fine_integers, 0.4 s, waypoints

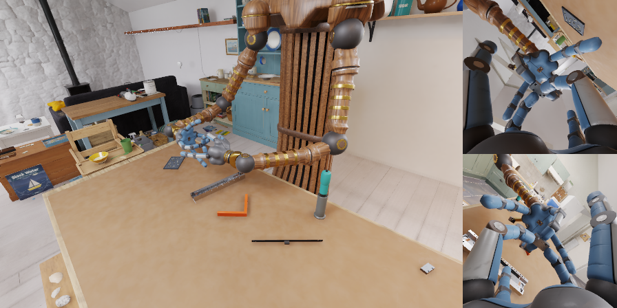R 585 -184 239, -1 100 -1, 100 1 0, 33, tips 0 -27 163, 122 0 174, 0 25 163, -122 0 174. L 585 -179 239, 1 -100 0, 0 0 -100, 12, tips 0 15 163, 115 0 177, 0 -17 163, -116 0 177. Base. Camera 1161 658 737, -59 -65 -49, -71 70 -7
58541,-18431,23947,-12109,-12252,-11913,3279,0,-2707,16330,12217,8,17423,-19,2533,16328,-12242,2,17413,58489,-17894,23939,-72,22171,-22187,1236,0,1515,16277,11528,0,17690,-26,-1680,16313,-11586,3,17730,0,0,0

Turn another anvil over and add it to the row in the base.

58523,-18434,23948,-12112,-12249,-11918,1783,0,-1619,15619,11555,8,17689,-20,931,15251,-11583,2,17676,58439,-17916,23916,-83,22165,-22191,1800,0,1885,16277,11495,0,17704,-23,-1963,16310,-11580,3,17735,32,15,4
